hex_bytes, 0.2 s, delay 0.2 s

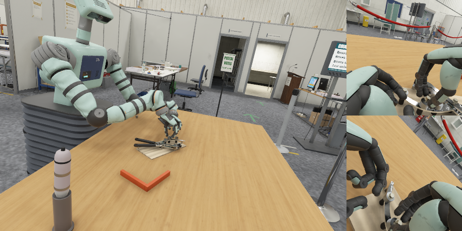R 37 400 924, 0 100 0, 92 0 -40, 13, tips 13 27 104, 20 52 105, 5 52 105. L 43 395 975, -39 50 -77, -89 0 45, 5, tips 15 -27 90, 15 -52 92, 5 -36 62. Base. Camera 449, 4 30 95, 99 -14 0

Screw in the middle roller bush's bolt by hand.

7FE80280A815802373D5D8008008008008008008008008008037FE805800800800F27800800800800800800800800800800800800
